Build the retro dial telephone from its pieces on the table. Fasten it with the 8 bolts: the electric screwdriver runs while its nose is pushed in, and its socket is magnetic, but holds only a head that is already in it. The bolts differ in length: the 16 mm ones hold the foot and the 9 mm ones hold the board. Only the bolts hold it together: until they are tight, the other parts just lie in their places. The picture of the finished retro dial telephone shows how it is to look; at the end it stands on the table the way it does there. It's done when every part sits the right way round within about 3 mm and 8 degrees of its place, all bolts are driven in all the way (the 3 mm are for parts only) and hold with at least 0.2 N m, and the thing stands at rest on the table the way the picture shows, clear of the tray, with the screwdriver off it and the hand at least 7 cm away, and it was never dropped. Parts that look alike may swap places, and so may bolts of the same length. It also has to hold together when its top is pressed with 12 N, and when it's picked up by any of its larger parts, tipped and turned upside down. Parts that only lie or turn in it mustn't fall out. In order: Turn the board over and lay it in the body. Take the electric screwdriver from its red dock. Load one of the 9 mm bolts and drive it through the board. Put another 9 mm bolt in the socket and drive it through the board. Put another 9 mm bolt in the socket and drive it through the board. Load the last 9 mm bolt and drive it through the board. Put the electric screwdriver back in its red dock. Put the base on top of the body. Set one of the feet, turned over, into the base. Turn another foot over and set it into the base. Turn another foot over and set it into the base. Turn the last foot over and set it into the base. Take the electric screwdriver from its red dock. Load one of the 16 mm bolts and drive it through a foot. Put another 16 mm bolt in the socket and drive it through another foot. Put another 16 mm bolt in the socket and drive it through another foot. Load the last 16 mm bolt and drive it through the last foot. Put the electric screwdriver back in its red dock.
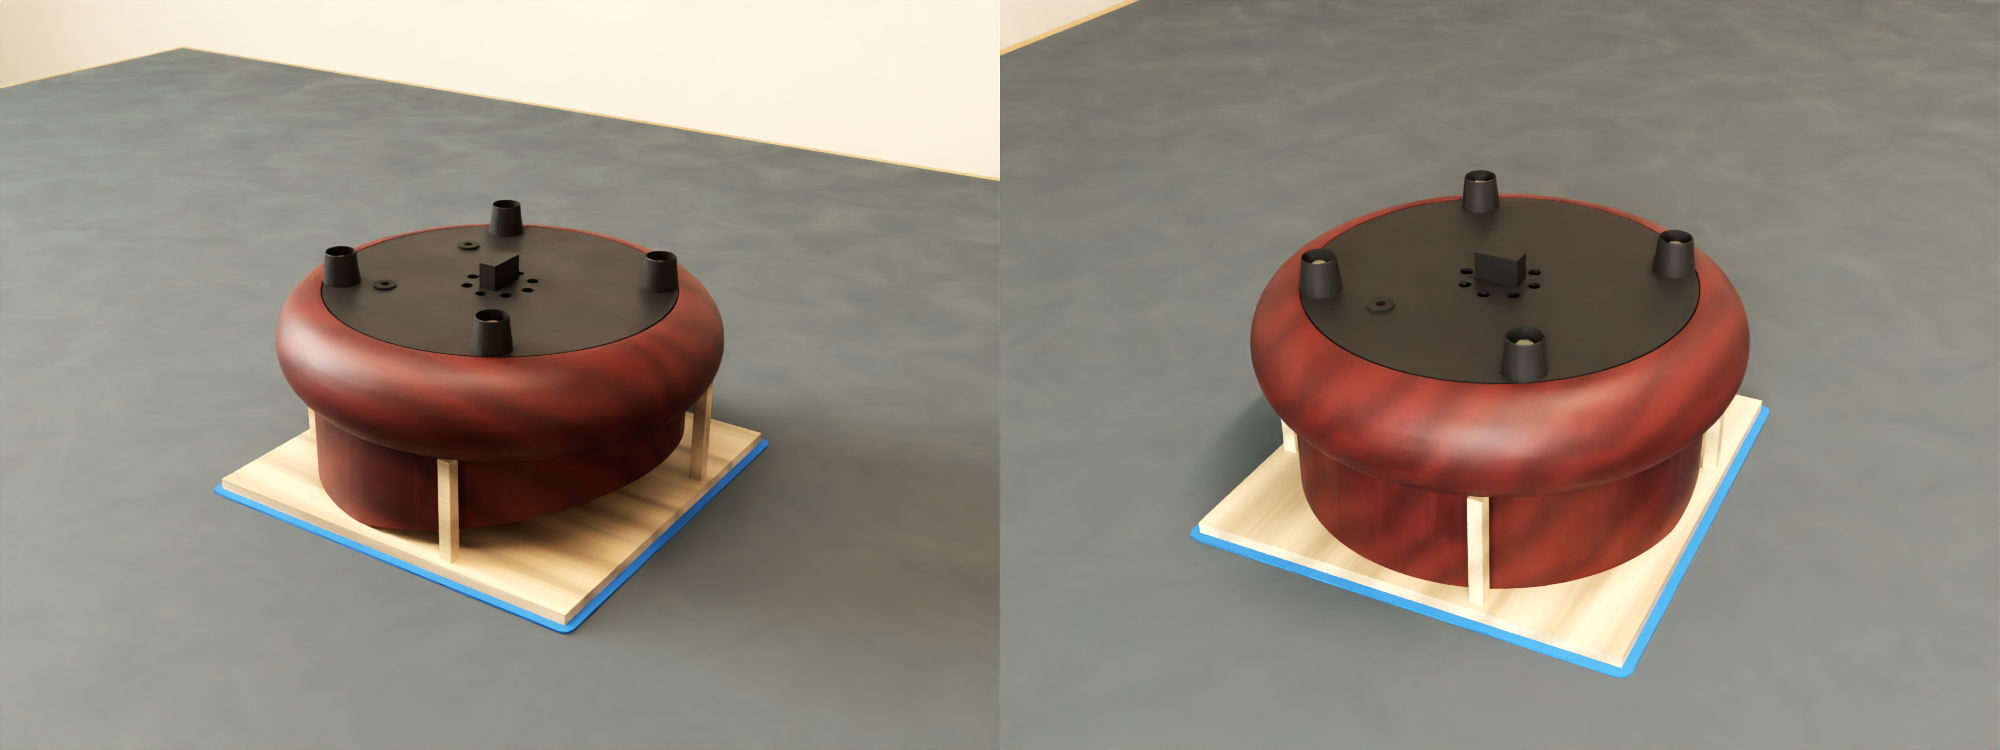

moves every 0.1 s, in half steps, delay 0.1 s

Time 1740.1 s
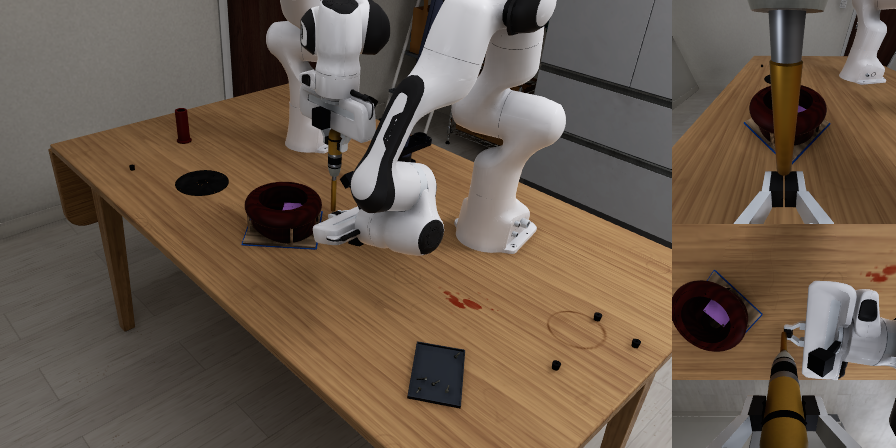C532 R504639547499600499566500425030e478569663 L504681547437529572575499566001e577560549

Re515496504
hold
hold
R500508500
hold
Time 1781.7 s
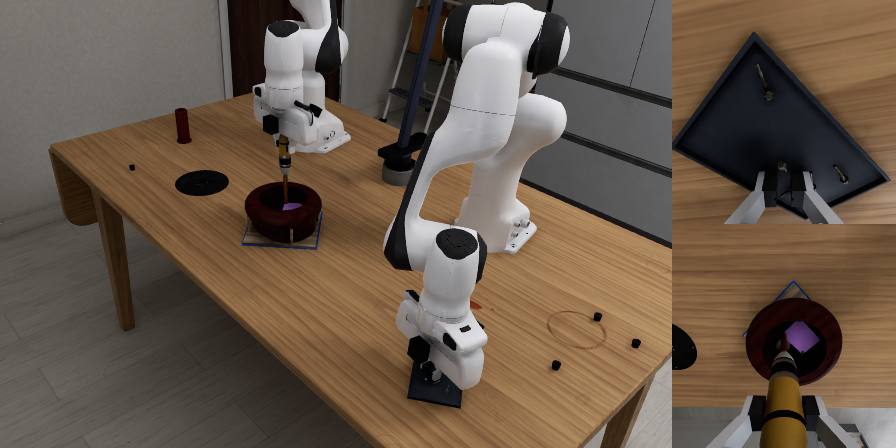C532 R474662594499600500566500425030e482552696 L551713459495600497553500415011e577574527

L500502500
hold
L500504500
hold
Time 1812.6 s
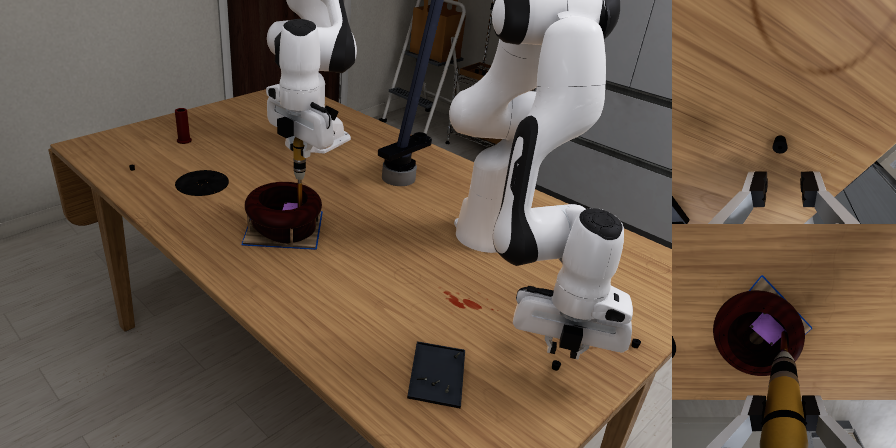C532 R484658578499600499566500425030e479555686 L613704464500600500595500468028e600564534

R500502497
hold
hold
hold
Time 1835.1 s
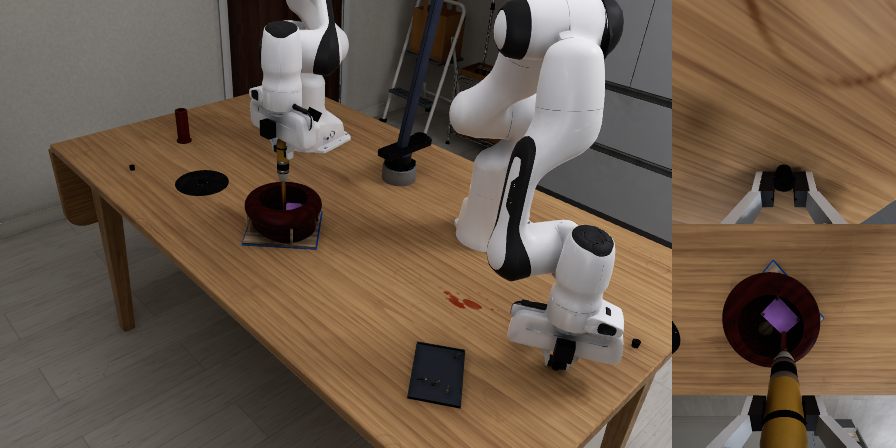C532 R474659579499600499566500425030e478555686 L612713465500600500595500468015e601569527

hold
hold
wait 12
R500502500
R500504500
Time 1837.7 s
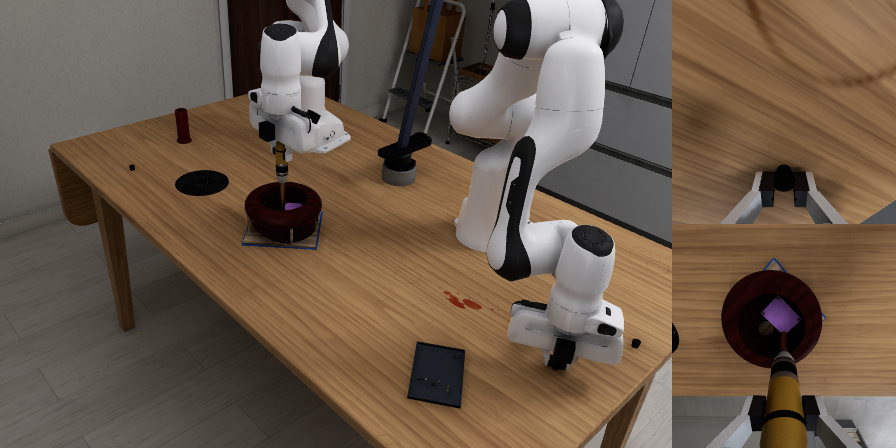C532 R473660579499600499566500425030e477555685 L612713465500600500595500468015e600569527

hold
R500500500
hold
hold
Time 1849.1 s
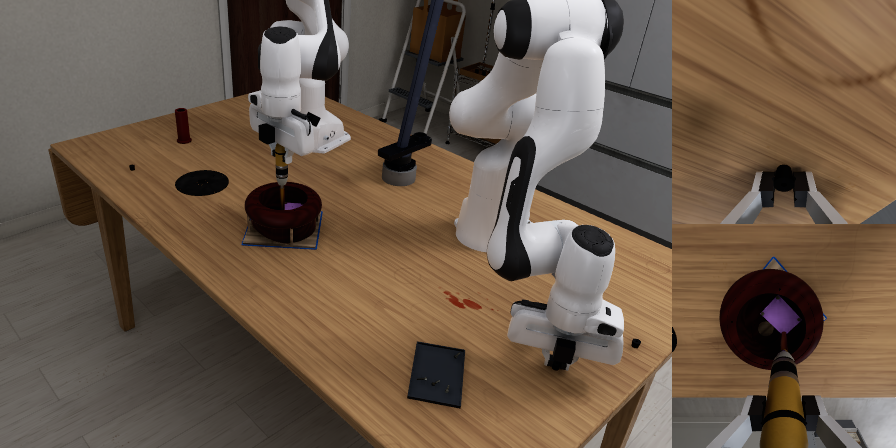C532 R473662579499600499566500425030e477556685 L612713465500600500595500468015e600569527

R501492502
R500488500
R500484500
hold
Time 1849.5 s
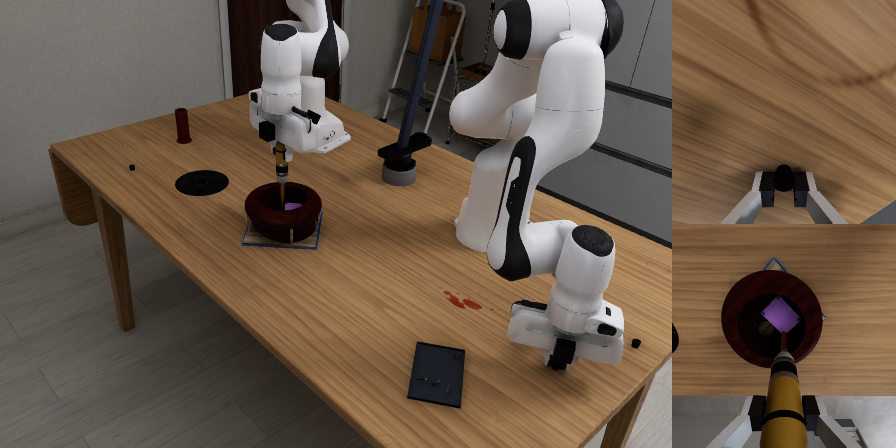C532 R473660579499600499566500425030e477555685 L612713465500600500595500468015e600569527

hold
hold
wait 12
R500484500
R499466498
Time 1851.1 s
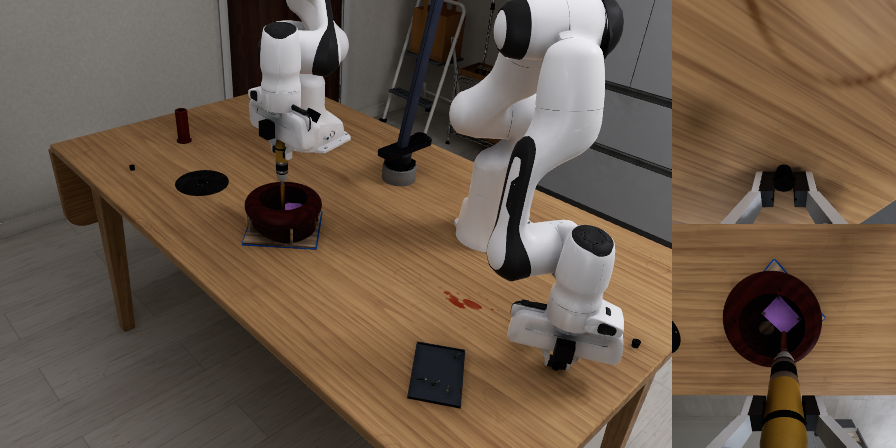C532 R473659579499600499566500425030e477555686 L612713465500600500595500468015e600569527

R500454497
R500456500
R494458502
R484460505
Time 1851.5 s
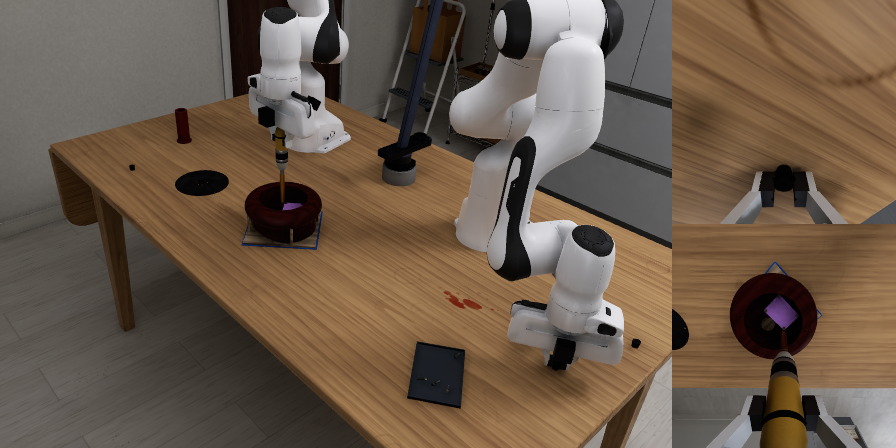C532 R473651579499600499566500425030e479554689 L612713465500600500595500468015e600569527

R460464517
R437466530
R421470544
R419474555
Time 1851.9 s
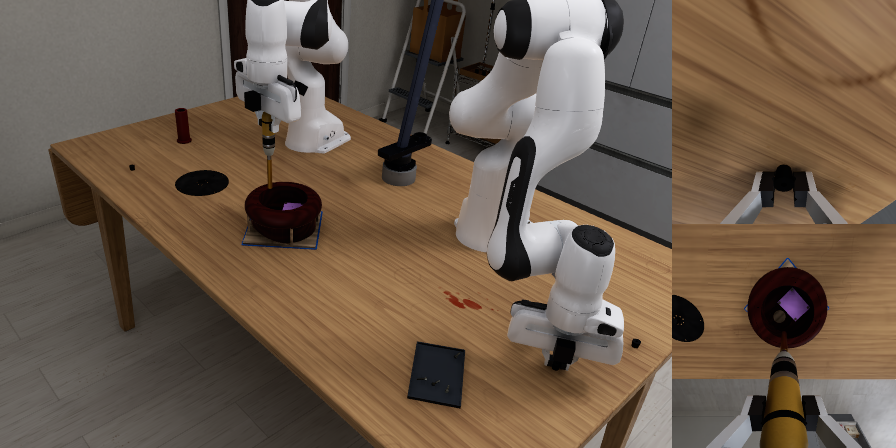C532 R463643584499600498566500425030e480552695 L612713465500600500595500468015e600569527

R418476564
R419480568
R421482571
R425484576
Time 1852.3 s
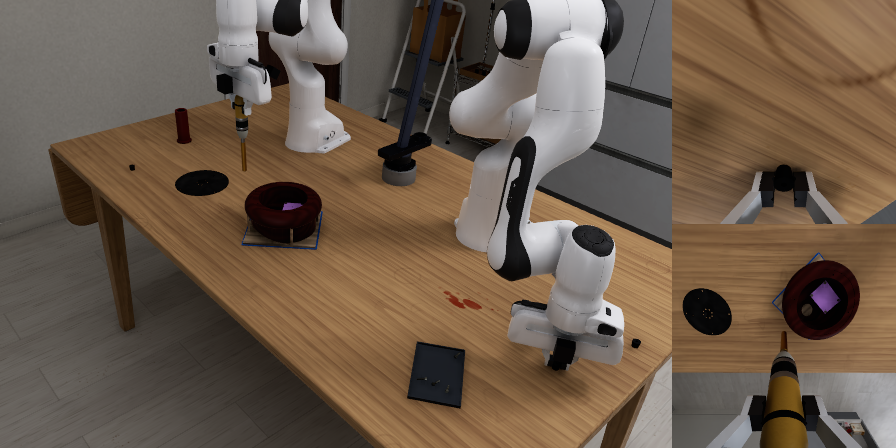C532 R447639597499600498566499425030e482550704 L612713465500600500595500468015e601569527

R427484579
R427486582
R429490583
R429492583
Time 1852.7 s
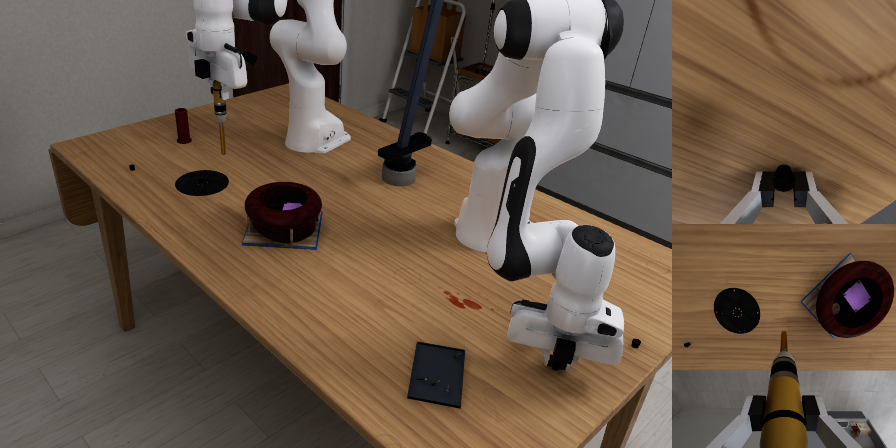C532 R431636615499600499566500425030e486549714 L612713465500600500595500468015e601569527

R433492585e508502541
R435492586
R437494587
R437498590
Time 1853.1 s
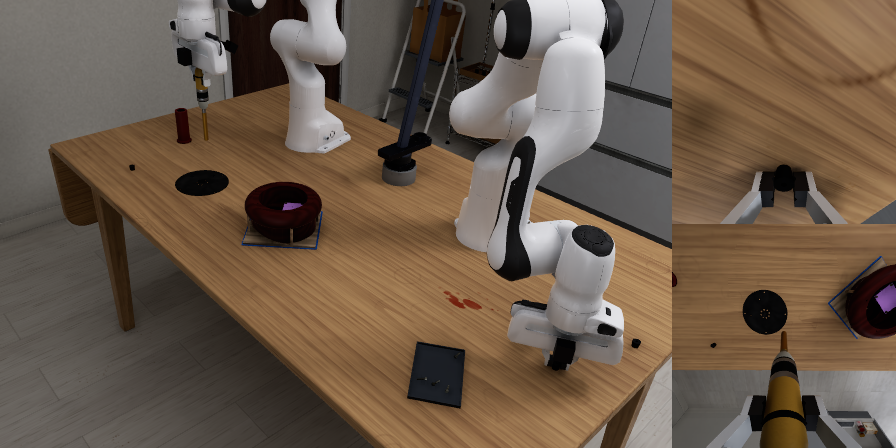C532 R417635633499600499566500425030e488550723 L612713465500600500595500468015e600569527

R438498591
R441498592
R443498590
R445502594
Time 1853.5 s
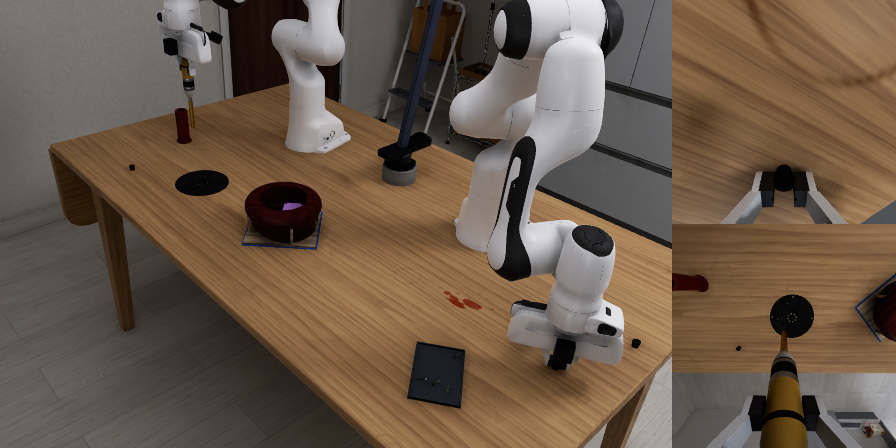C532 R405635652499600499566500425030e491551729 L612713465500600500595500468015e601569527

R445504594
R448504594
R452504596
R454506599
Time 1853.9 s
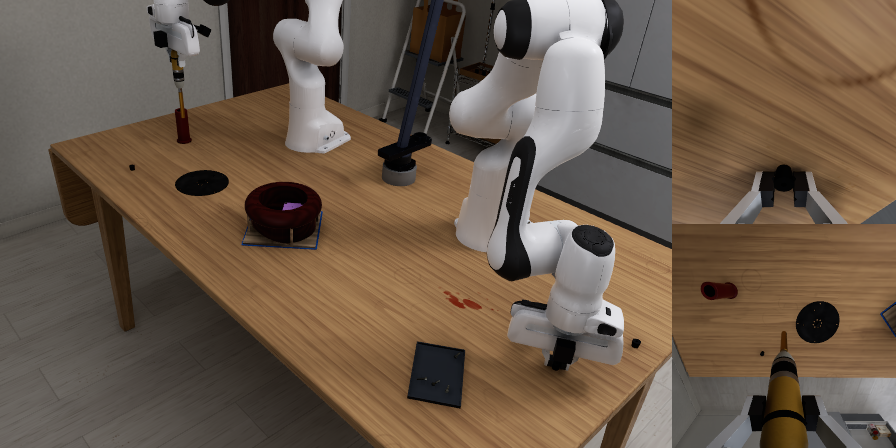C532 R394636672499600499566500425030e492552732 L612713465500600500595500468015e600569527

R457508600
R461510599
R467512602
R472516603
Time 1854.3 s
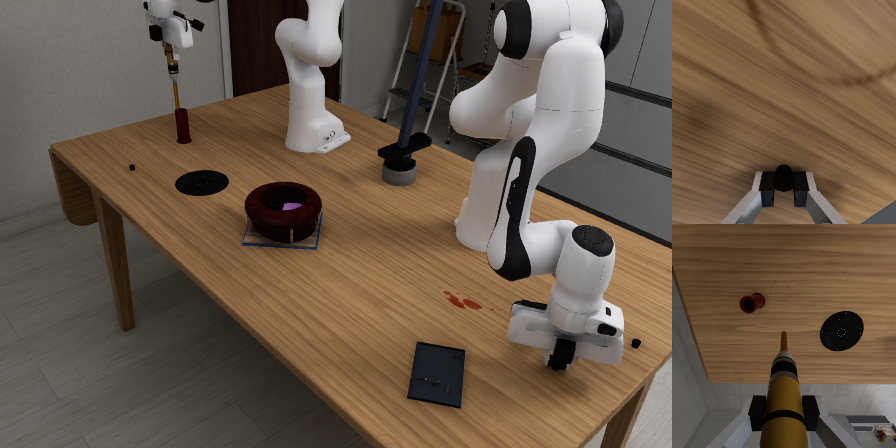C532 R386638693499600499566500425030e493552733 L612713465500600500595500468015e600569527

R483524598
R491530589
R496538561
R500546530
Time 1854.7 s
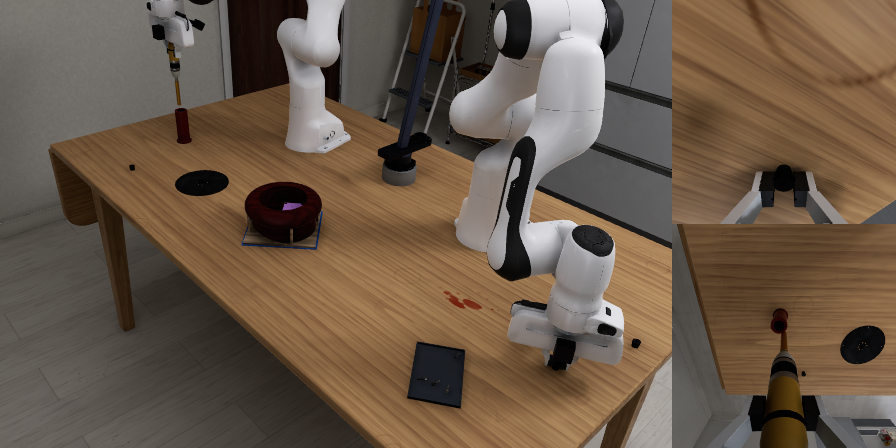C532 R383644713499600499566500425030e494552735 L612713465500600500595500468015e600569527

R502554509
R500556503
R499556498
R499554498
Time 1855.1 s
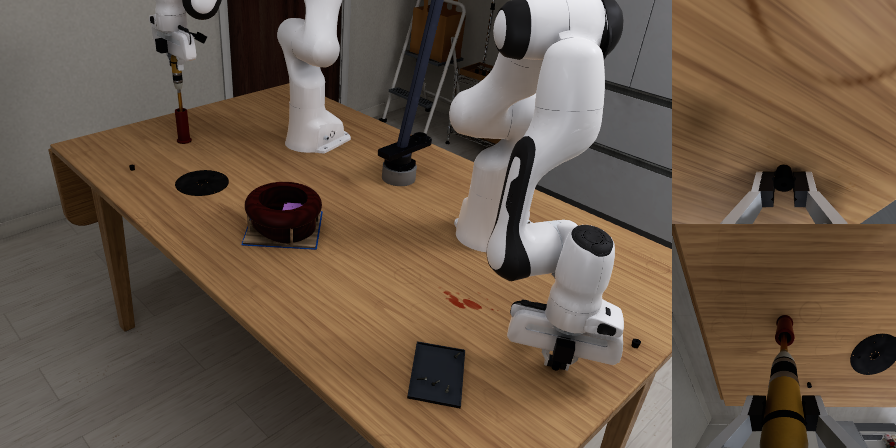C532 R383655715499600500566501425030e489551733 L612713465500600500595500468015e600569527

R500556500
R500556500
R502552499
R500544500
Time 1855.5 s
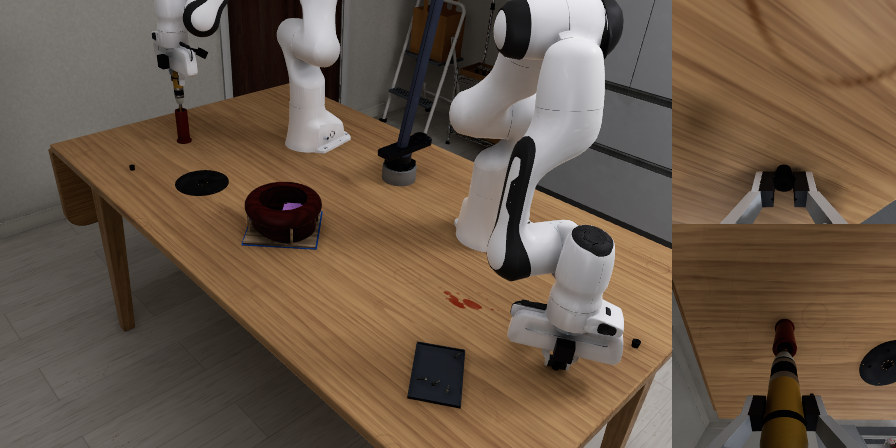C532 R383667715499600500566500425030e481550728 L612713465500600500595500468015e600569527

R500526500
hold
hold
hold
hold
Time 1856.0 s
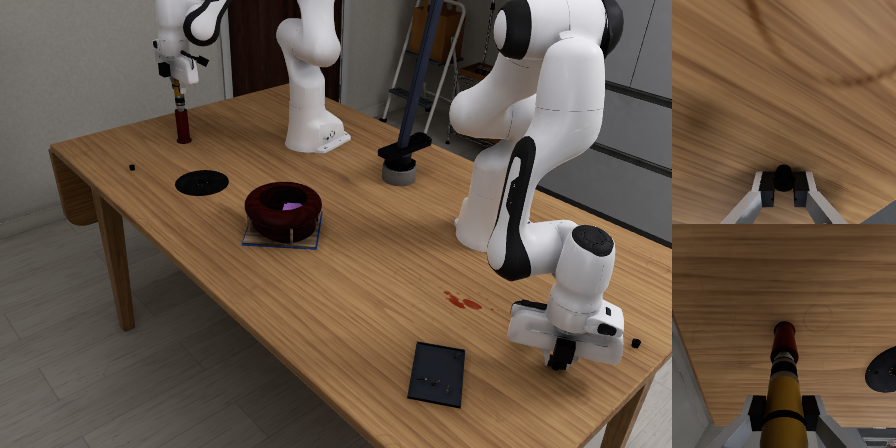C532 R383672715499600500566501425030e476550726 L612713465500600500595500468015e600569527

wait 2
R500502500
R500504500
R500504500
R500504500
R500504500
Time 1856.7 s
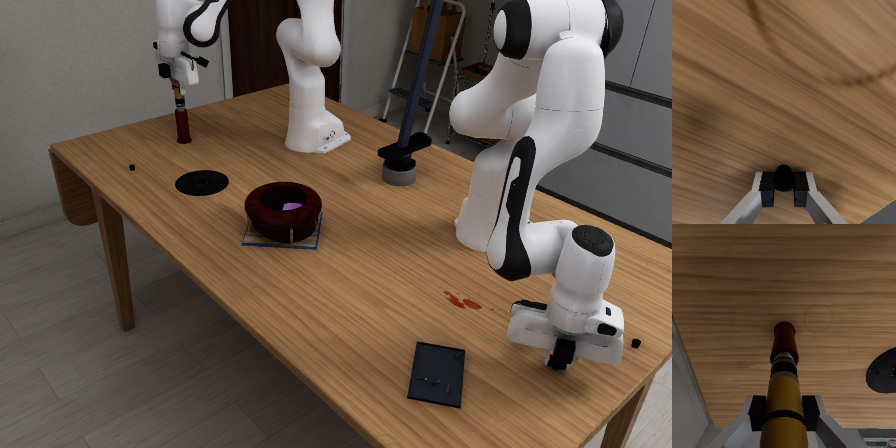C532 R383673715499600500566501425030e475550725 L612713465500600500595500468015e600569527

R501506502
R501504502
R500498500
hold
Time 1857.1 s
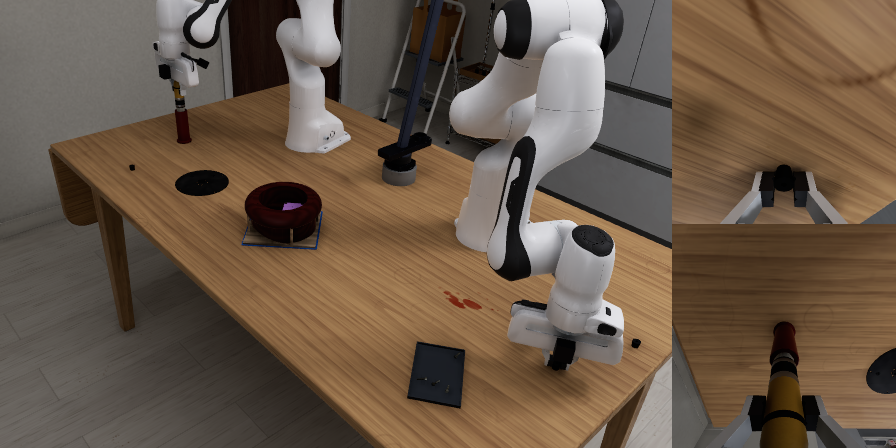C532 R383674715498600499566501425030e475550725 L612713465500600500595500468015e600569527

hold
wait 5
R501500502500500500526
hold
hold
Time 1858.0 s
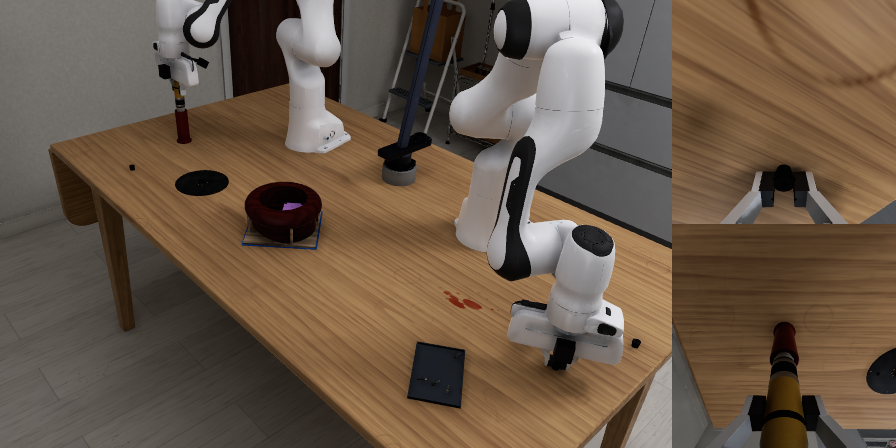C532 R383673715499600500566501425035e475550725 L612713465500600500595500468015e600569527

hold
hold
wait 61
R500488500
R500472500
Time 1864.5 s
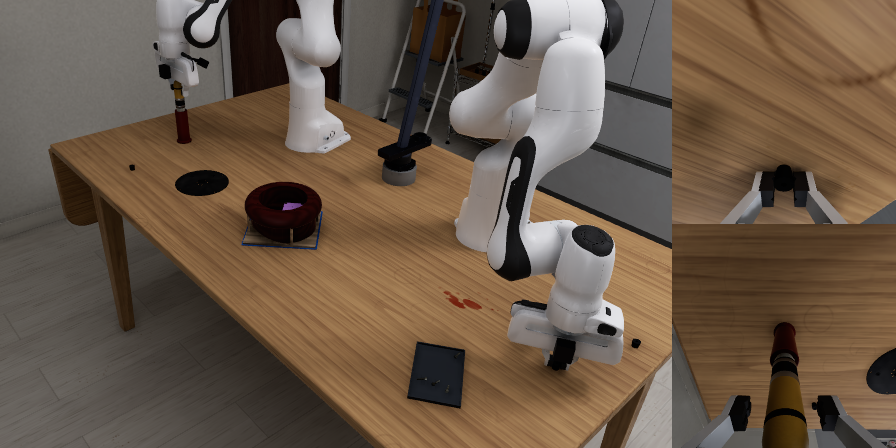C532 R383673715499600500566501425056e475550725 L612713465500600500595500468015e600569527

R497460500
R500458500
R500458497
R501460494
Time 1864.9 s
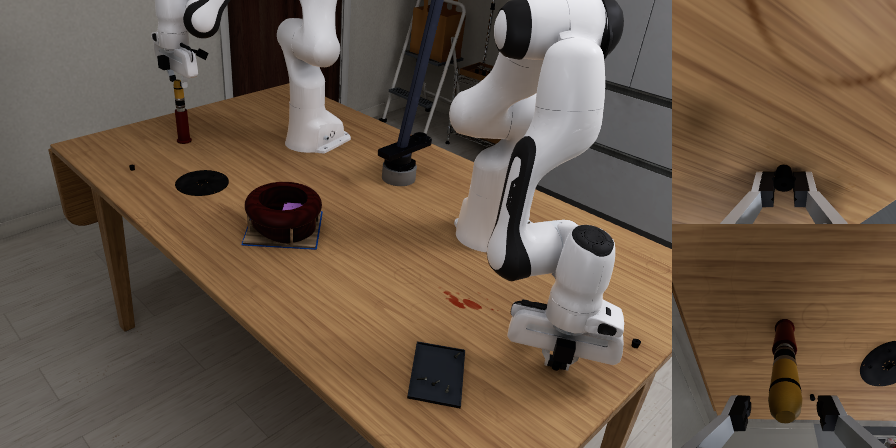C532 R383665715498600500566501425056e481550728 L612713465500600500595500468015e601569527

R504462475500498500500
R508466451500496500470
R514484425500492500500
R520504410500488500500
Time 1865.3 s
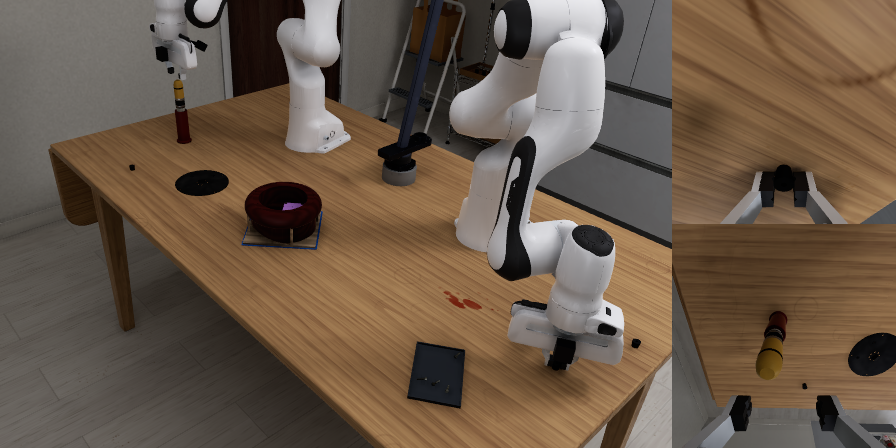C532 R384658708498600500568501426047e486551731 L612713465500600500595500468015e601569527

R525522404500488497500
R527532405499488498500
R526540408500488500500
R526544411500486500500
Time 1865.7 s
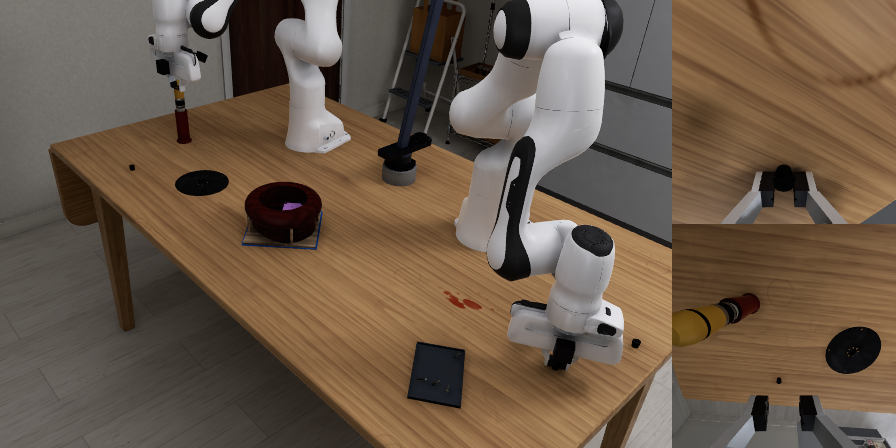C532 R389662688499600500574501432026e483550727 L612713465500600500595500468015e600569527

R530550413500486500500
R531554414498488501500
R531554414497488500500
R529554416497488500500
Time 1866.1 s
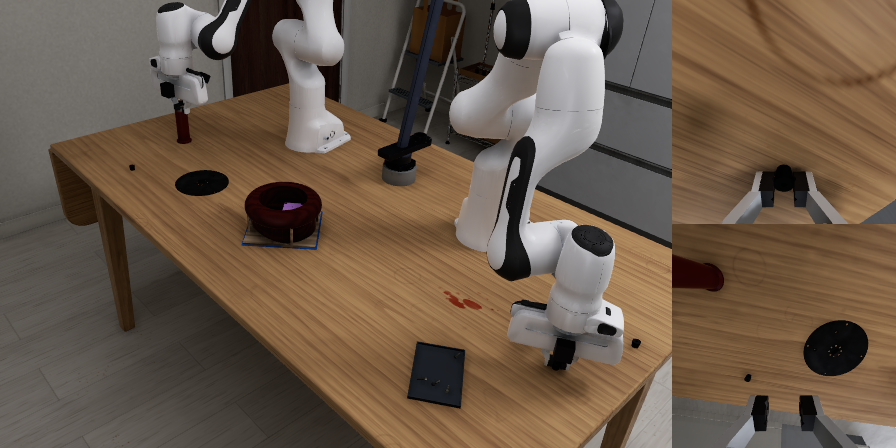C532 R395673670499600500579501439026e475550718 L612713465500600500595500468015e600569527

R529554418498488501500
R532556419500488500500
R535554419500488500500
R536552421498490501500
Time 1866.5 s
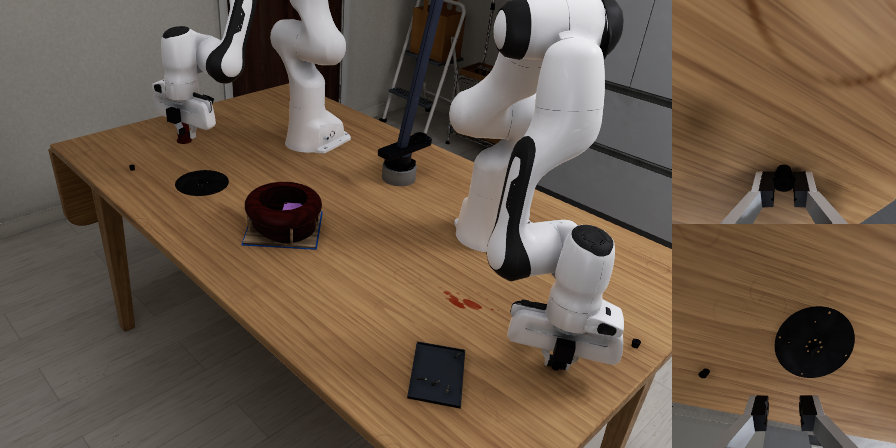C532 R401684652499600500584501446026e467552704 L612713465500600500595500468015e600569527

R532542436498494501500
R526532451
R514516472
hold
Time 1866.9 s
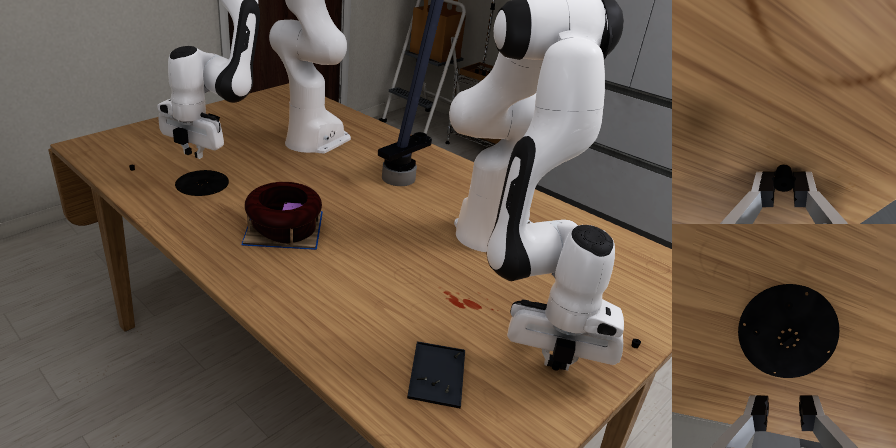C532 R407692640499600500586501450026e463555693 L612713465500600500595500468015e600569527

R499500498
hold
hold
hold
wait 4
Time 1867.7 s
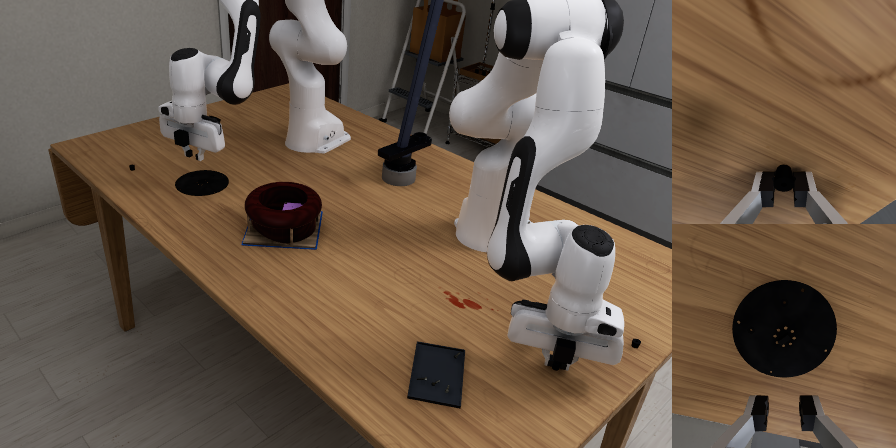C532 R407692639499600499586501450026e463556691 L612713465500600500595500468015e601569527

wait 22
R501502502500490500500
R501506502500472500500
R502512503500452500500
R504514505500436500500
R503516508500426500500
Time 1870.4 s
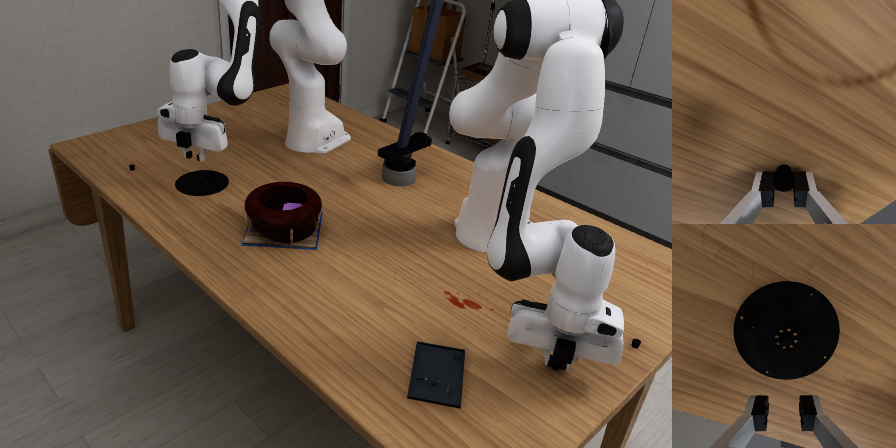C532 R408694639499600499594501467026e462556691 L612713465500600500595500468015e600569527

R502516506500422500500
R503518508500422500500
R505518506500422500500
R505518506500424500500
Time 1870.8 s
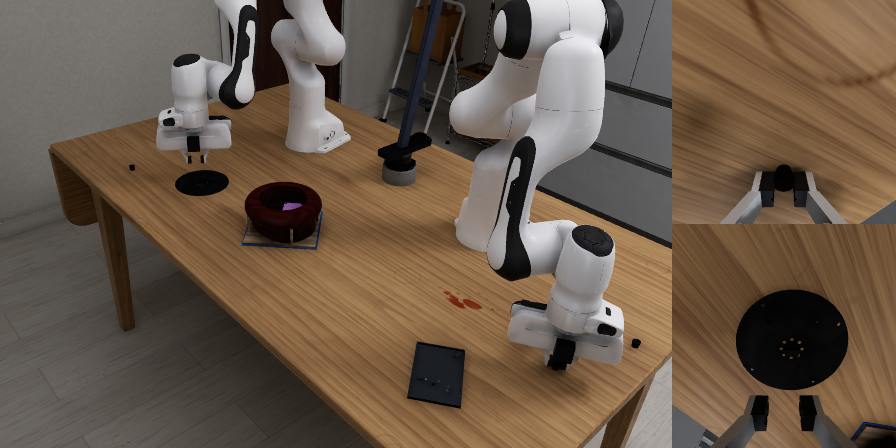C532 R408697641499600499597501523026e459557690 L612713465500600500595500468015e600569527

R504516505500424500500
R502518506500424500500
R502518506500422500500
R502518503499422498500
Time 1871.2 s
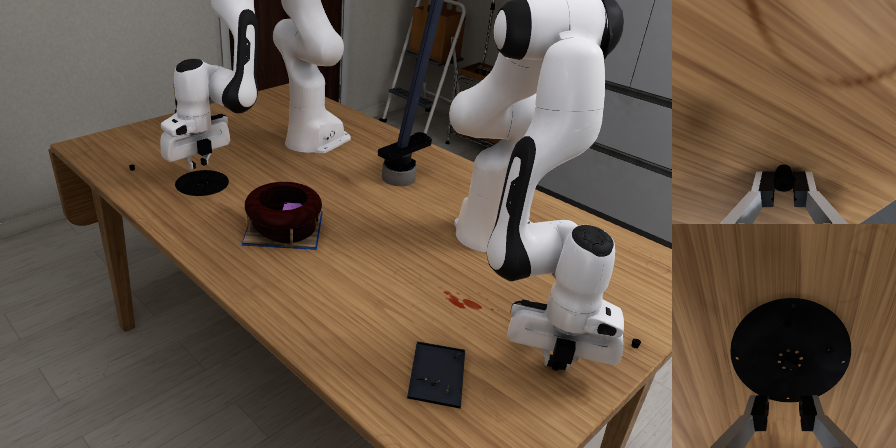C532 R409701642499600500569501572026e456558689 L612713465500600500595500468015e600569527

R502518503499424498500
R504518505500426500500
R502516503500426500500
R502520503500440500500e482512493
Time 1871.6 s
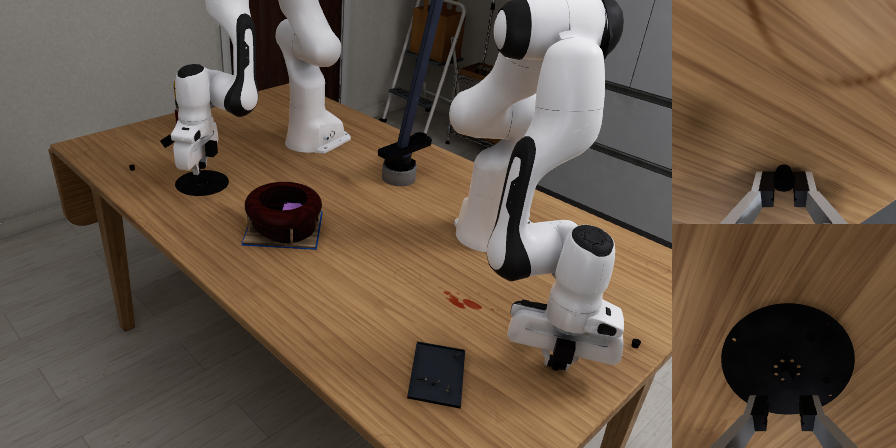C532 R410704643499600500519501598026e451560690 L612713465500600500595500468015e600569527

R501526504500462500500
R502526503500480500500
R502524503
R500520500
